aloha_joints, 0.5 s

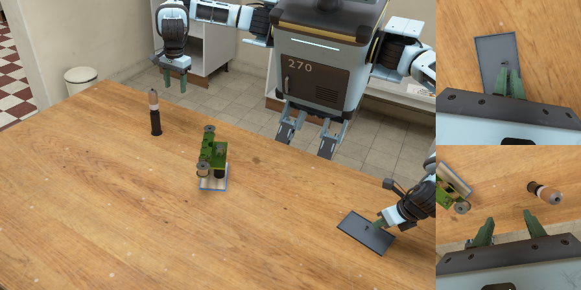R joints 133 71 -104 110 -83 92 -142, 443 -391 250, 0 -1 -100, 1 -100 1, 59. L joints 111 57 -117 75 -57 68 -119, 486 389 48, -20 -37 -91, -83 56 -4, 8. Torso joints 433. Base. Camera 1327 321 861, -68 -40 -61, -53 85 3
[1.937, 0.991, -2.048, 1.310, -1.000, 1.195, -2.076, 0.08, 2.317, 1.243, -1.809, 1.925, -1.449, 1.605, -2.476, 0.54, 0.433, 0.000, 0.000, 0.000]

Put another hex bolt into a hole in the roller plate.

[1.953, 0.974, -1.958, 1.468, -0.865, 1.056, -1.826, 0.00, 2.307, 1.355, -1.782, 1.772, -1.489, 1.656, -2.735, 0.54, 0.434, 0.000, 0.000, 0.000]
